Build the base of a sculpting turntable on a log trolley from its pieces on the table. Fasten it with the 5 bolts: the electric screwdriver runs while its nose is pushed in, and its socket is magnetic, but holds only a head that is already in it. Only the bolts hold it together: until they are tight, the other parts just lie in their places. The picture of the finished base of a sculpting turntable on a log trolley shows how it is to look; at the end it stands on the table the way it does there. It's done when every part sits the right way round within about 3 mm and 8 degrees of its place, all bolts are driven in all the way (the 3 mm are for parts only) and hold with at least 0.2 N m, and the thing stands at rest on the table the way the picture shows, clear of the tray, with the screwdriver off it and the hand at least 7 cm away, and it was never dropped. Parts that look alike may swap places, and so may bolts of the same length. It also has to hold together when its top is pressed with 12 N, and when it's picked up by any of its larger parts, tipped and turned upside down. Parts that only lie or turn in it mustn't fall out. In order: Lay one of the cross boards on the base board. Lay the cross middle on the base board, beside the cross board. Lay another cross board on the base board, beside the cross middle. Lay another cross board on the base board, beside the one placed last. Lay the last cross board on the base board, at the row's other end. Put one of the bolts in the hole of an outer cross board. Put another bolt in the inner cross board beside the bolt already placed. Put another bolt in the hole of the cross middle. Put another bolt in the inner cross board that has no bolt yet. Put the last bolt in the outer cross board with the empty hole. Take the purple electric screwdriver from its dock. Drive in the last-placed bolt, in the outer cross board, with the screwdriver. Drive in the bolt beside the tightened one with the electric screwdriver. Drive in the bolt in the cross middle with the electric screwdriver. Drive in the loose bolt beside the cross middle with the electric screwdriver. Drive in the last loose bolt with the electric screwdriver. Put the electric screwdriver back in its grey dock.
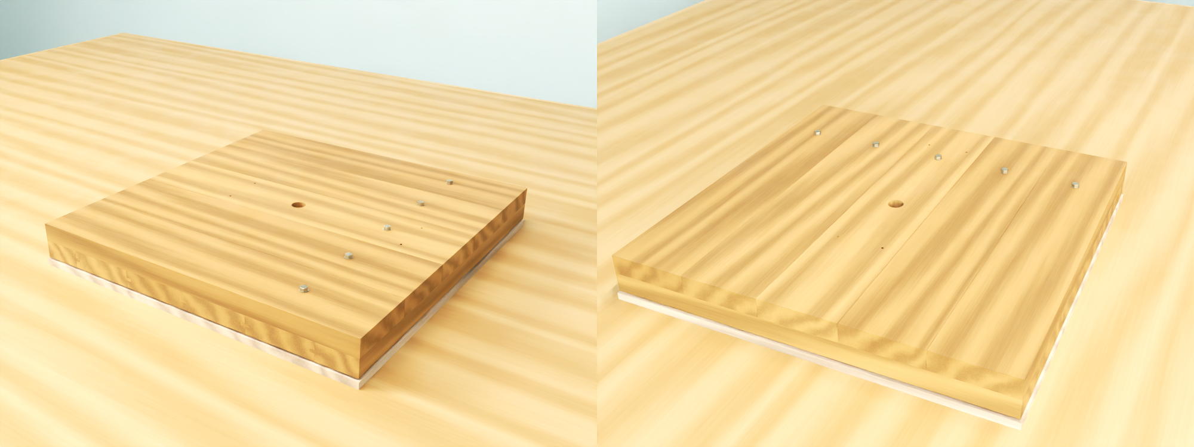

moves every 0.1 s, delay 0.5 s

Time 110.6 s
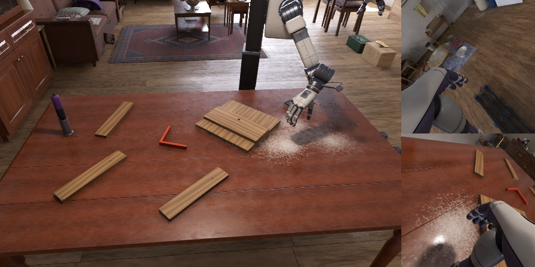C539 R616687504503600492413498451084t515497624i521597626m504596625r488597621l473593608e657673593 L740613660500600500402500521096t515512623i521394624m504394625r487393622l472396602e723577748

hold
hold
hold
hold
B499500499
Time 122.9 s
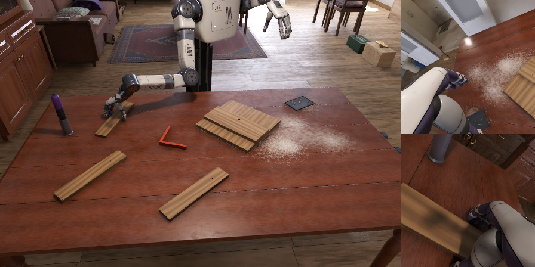C539 R390712547498600493404500527084t515497624i521597626m504596625r488597621l473593608e483678591 L586613575500600500443500582096t515512623i521394624m504394625r487393622l472396602e634577650

Rt500505500i500496500m500495500r500494500l499500499
Rt500505500i500496500m500495500r500494500l499502499
Rt500505500i500496500m500495500r500495500l499503498
Rt500505500i500496500m500495500r500495500l499503498
Rt500505500i500496500m500495500r500499500l499503498
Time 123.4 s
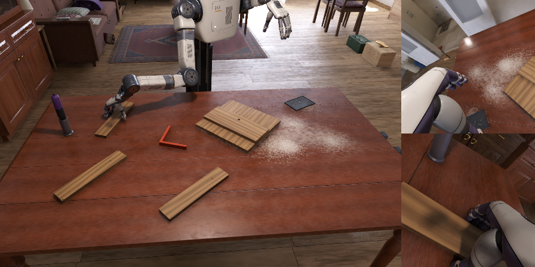C539 R390712547498600493404500527077t515501624i521593626m504593625r488592621l473586610e483678591 L586613575500600500443500582096t515512623i521394624m504394625r487393622l472396602e634577650

Rt500505500i500496500m500495500l499508498
Rt500499500i500496500m500501500r500501500
Rt500499500i500496500
Rt500507500i500498500m500497499r500499500
Rt501522498i499491499m500493499r500497500
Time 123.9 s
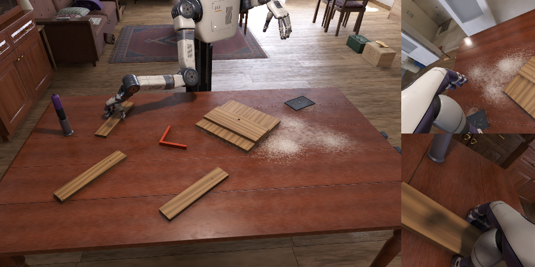C539 R390712547498600493404500527063t515508624i521587626m504585626r488585621l473582611e483678591 L586613575500600500443500582096t515512623i521394624m504394625r487393622l472396602e634577650

Rt502533493i499484498m500490498r500496500l500499500
Rt503535492i499482498m500489498r500495500
Rt503535492i500480497m500487498l500498500
Rl500498501
Rr500495500l500497501
Rm500488498l500498500
Rt502535491l500501500
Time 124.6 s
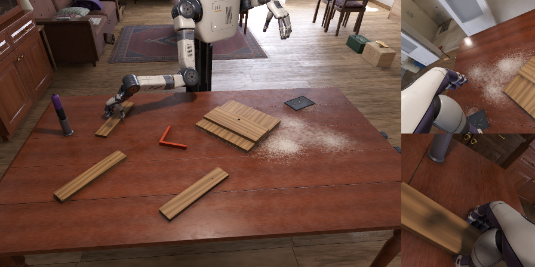C539 R390713547498600493404500526056t515512624i521583625m504584625r488584621l472590609e483678591 L586613575500600500443500582096t515512623i521394624m504394625r487393622l472396602e635577650

Rl500501500
hold
Rl501500500
Rl500501500
hold
Rl500501500
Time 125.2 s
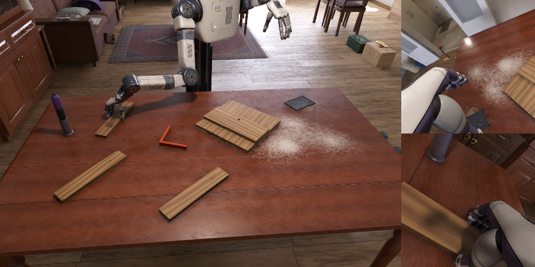C539 R390712547498600493404500526056t515513625i521583625m504583625r487584622l472588610e483678591 L586613575500600500443500582096t515512623i521394624m504394625r487393622l472396602e634577650

hold
hold
hold
hold
hold
hold
hold
hold
hold
Rt501535492
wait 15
R500497500 L500503501500501500500
R500493501 L500507502500504500500
R501485500 L501516505499508500500
R502476500500499501500 L503526509498512500500
R506473500500495501500r501495499 L503534512498515501500
R513475501500490500500 L503538513498517501500
R520481501500486500500 L502539513498518500500
R525485501500483500500 L502540512497518500500
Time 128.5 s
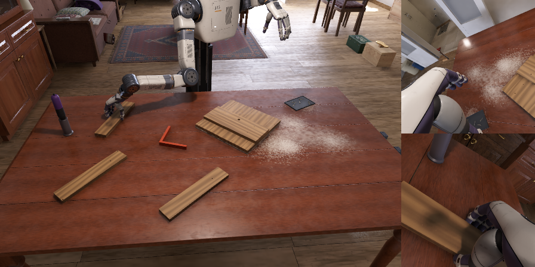C539 R390711547498600493404500526056t515512625i521583625m504583625r487584622l473588610e483678591 L586615575500600500446500584096t515512623i521394624m504394625r487393622l472396602e635577651

R527488501500481500500 L503541512497518501500
R528490501500479500500 L503542512498518501500
R528492501500479500500 L503541512498518501500
R528492500500480500500e510508521 L503541512497518500500
R528493499500480500500 L503540512497518500500
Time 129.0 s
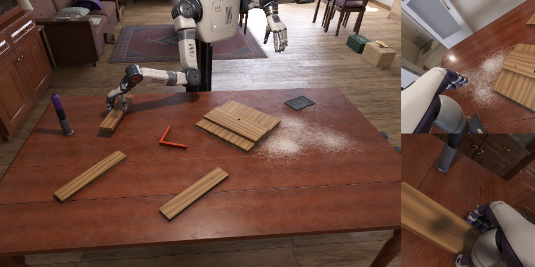C539 R396700547498600493401499513056t515512625i521583625m504583625r488583621l473588610e486678591 L587632581500600496471503596096t515512623i521394624m504394625r487393622l472396602e644589659

R528493500500480500500r500495500 L502537511498517500500
R528494500500480500500e504508521 L502531509498515501500
R528494500500480500500e496511526 L501523507498511501500
R528495500500480500500e488513530 L501514505499506500500
R529496501500480499500m501488498e485512532
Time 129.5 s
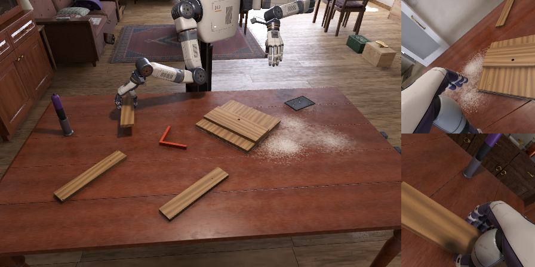C539 R409696547500600493402499479056t515512625i521583625m504583625r488583621l473588610e494681600 L588652586498600493501507600096t515512623i521394624m504394625r487393622l472396602e651603670

R529496502500479499500e483510532 L500501501
R529496502500479500500t501535491e481509531
R529496502500480500500e479508529
R530497501500480499500e477506527
R529496501500480499500e474504524
